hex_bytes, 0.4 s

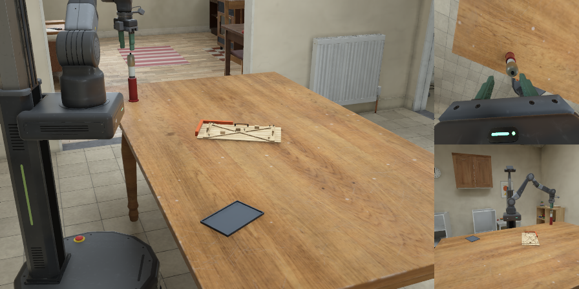R -399 410 2074, 0 100 2, 76 1 -65, 56. Base. Camera 1420, 0 39 92, 100 0 0

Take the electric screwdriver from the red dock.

7FE86D8758008008007E5800800800
